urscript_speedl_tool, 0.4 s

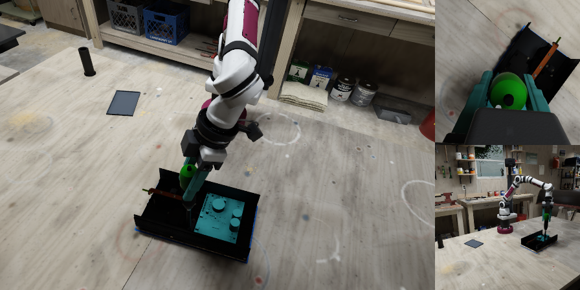R -24 446 315, -29 95 -6, -26 -2 97, 37. Camera 1432, 6 72 69, 100 -8 0

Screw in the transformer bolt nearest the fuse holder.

speedl(in_tool([0.002, -0.005, 0.042, -0.04, 0.00, -0.01]), a=5)
rq_move(190)
